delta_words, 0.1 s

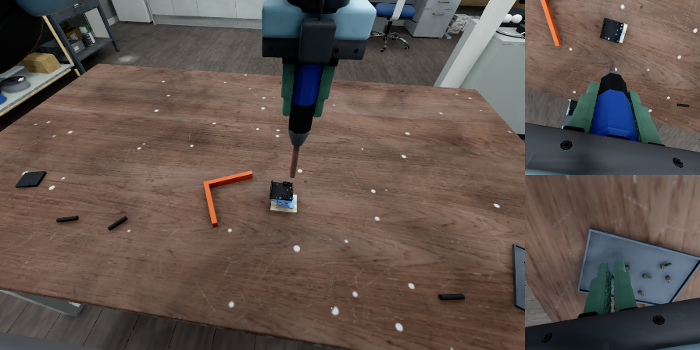R 519 459 123, 9 100 -1, 9 0 100, 6. L 56 182 294, 0 100 0, 100 0 -7, 33. Base. Head 8 48. Camera 1254, 0 74 67, 100 0 0

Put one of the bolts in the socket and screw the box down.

R right 11 up 4 near 2 ccw 17 open 2 L up 1 close 33 B500500500
